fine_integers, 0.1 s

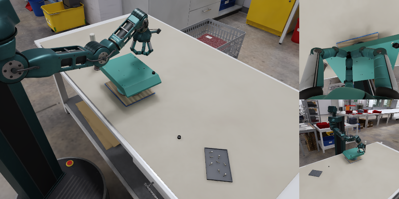R 271 608 164, 0 0 -100, 22 -98 0, 11, tips 0 -15 135, 12 7 134, -11 6 134. Base. Camera 717 -390 813, -28 69 -67, 93 38 1
27071,60798,16352,-31221,-3473,47,1107,0,-1477,13490,1198,692,13400,-1117,645,13403,0,0,0

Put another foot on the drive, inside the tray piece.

22553,61562,16533,-31084,-4561,47,0,0,-1121,13288,498,592,12923,-433,554,13008,2,0,-2
